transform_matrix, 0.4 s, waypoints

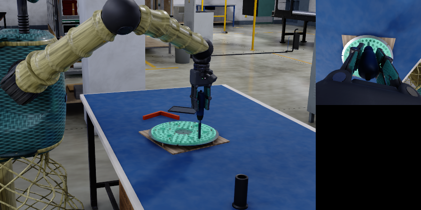R 753 -176 183, 0 2 -100, -99 -15 -1, 34. Base. Camera 370 -1765 646, 12 95 -27, 99 -13 0
matrix: 0.154 -0.988 0.005 0.753 -0.988 -0.154 0.019 -0.176 -0.018 -0.008 -1.000 0.183; gripper: 0.034
base: 0.000 0.000 0.000

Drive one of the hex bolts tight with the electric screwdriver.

matrix: 0.154 -0.988 0.005 0.753 -0.988 -0.154 0.019 -0.176 -0.018 -0.007 -1.000 0.184; gripper: 0.024
